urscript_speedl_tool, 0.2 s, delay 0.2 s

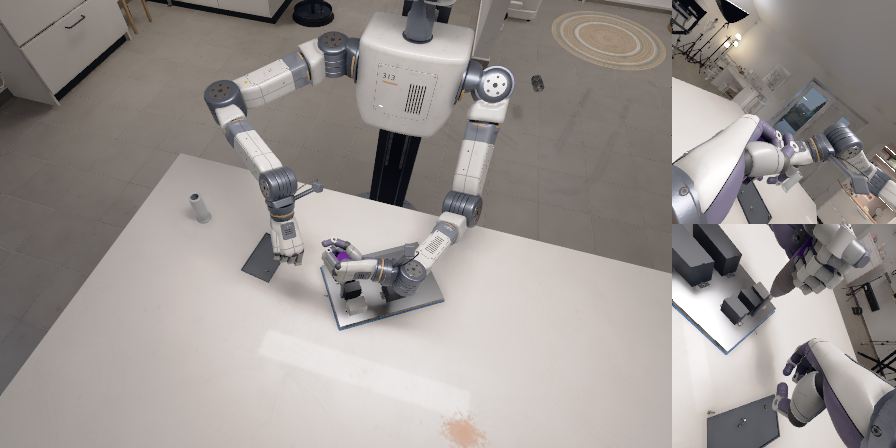R -109 896 513, -21 97 12, 39 19 -90, 4, tips 18 33 106, 18 61 108, 6 43 74, -10 40 66, -21 39 59. L -12 783 480, -68 -4 73, 71 20 68, 0, tips 38 -65 102, 20 -36 71, 6 -34 71, -9 -29 69, -21 -28 69. Base. Camera 1784, 2 83 56, 100 -2 0

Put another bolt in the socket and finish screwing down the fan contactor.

speedl(in_tool([0.000, 0.000, 0.000, 0.00, 0.00, 0.00]), a=5) # right
rq_move(246) # right
set_thumb([0.000, 0.000, 0.000]) # right
set_index([0.000, 0.000, 0.000]) # right
set_middle([0.000, 0.000, 0.000]) # right
set_ring([0.000, 0.000, 0.000]) # right
set_little([0.000, 0.000, 0.000]) # right
speedl(in_tool([-0.006, 0.001, 0.001, 0.00, 0.00, 0.00]), a=5) # left
rq_move(255) # left
set_thumb([0.000, 0.000, 0.000]) # left
set_index([0.000, 0.000, 0.000]) # left
set_middle([0.000, 0.000, 0.000]) # left
set_ring([0.000, 0.000, 0.000]) # left
set_little([0.000, 0.000, 0.000]) # left
set_base([0.000, 0.000, 0.00])
